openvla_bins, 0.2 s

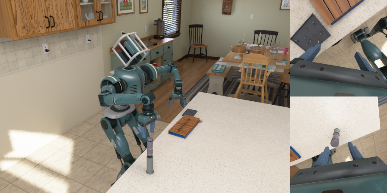R 17 203 1351, 1 92 39, -65 30 -70, 59. L 277 82 2115, 0 92 39, -98 7 -18, 110. Base. Camera 985, 0 -92 -39

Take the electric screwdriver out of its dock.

129 130 130 128 128 128 138 128 128 128 128 128 128 255 128 128 128
